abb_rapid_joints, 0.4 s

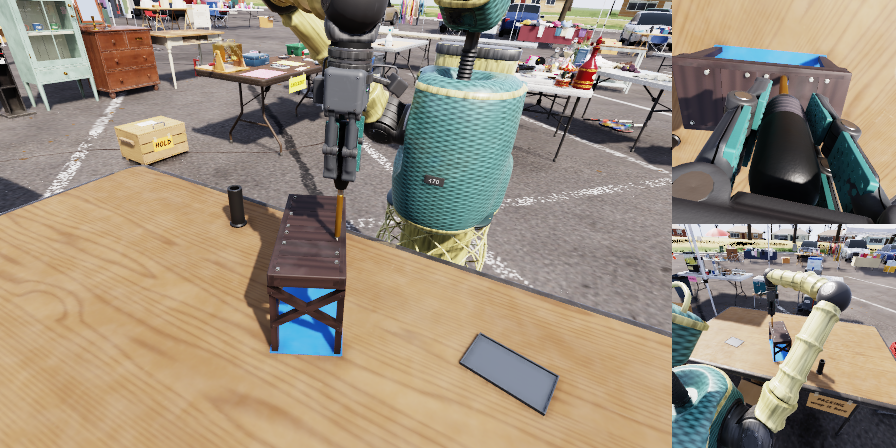R joints 140 24 55 89 -45 -85 124, 739 -65 337, 1 -1 -100, 97 24 1, 33. Torso joints 435. Base. Camera 1244 162 564, -77 -36 -53, -45 89 5
MoveAbsJ [140.3,23.9,55.4,88.5,-45.5,-84.8,124.4], vmax, fine, tool0;
g_MoveTo 33.0;
Set_torso [435.2];
Set_base [0.0,0.0,0.0];

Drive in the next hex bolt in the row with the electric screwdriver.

MoveAbsJ [140.0,23.9,55.2,88.8,-45.4,-84.4,124.5], vmax, fine, tool0;
g_MoveTo 23.3;
Set_base [0.0,0.1,0.0];
